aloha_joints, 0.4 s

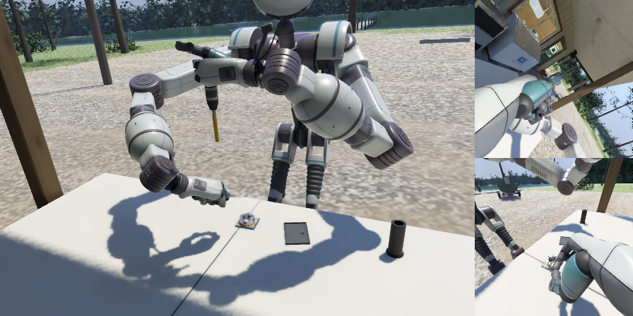R joints 105 31 -105 75 135 -80 -63, 636 -89 104, -51 -15 -85, -29 96 0, 0, tips 24 50 133, 28 66 135, 9 55 87. L joints 78 27 -32 102 112 -57 55, 663 -69 562, -58 -81 0, -81 58 8, 0, tips 84 -118 98, 32 -44 78, 7 -44 74. Torso joints 470. Base. Camera 1448 436 675, -81 -43 -39, -43 90 -8
[1.360, 0.477, -0.563, 1.781, 1.956, -0.992, 0.966, 0.00, 0.084, -0.118, 0.098, 0.032, -0.044, 0.078, 0.007, -0.044, 0.074, 1.833, 0.547, -1.826, 1.314, 2.354, -1.405, -1.107, 0.00, 0.024, 0.050, 0.133, 0.028, 0.066, 0.135, 0.009, 0.055, 0.087, 0.470, 0.000, 0.000, 0.000]

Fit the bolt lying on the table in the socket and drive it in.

[1.417, 0.363, -0.679, 1.759, 1.821, -0.887, 1.040, 0.00, 0.083, -0.118, 0.099, 0.032, -0.049, 0.074, 0.007, -0.048, 0.069, 1.841, 0.624, -1.829, 1.358, 2.427, -1.275, -0.901, 0.00, 0.024, 0.051, 0.132, 0.028, 0.065, 0.135, 0.009, 0.055, 0.086, 0.468, 0.000, 0.000, 0.000]
